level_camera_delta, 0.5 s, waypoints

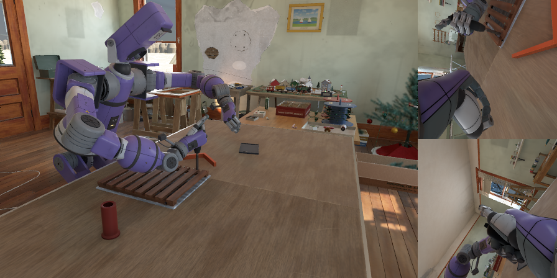R -40 277 1113, 1 -34 94, 99 -15 -7, 0, tips 67 95 79, 21 35 77, 5 29 63, -11 27 58. L 144 349 1260, 63 77 -12, 25 -5 97, 0, tips 17 -40 106, 19 -52 108, 7 -45 63, -10 -43 56. Base. Camera 1237, 1 29 96, 100 -2 0

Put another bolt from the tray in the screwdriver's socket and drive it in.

R500505499501500501500t497501500i500500497m500501497r500501498 L487494487506535475500t504484490i503515490m500500500r500500500 B500500500
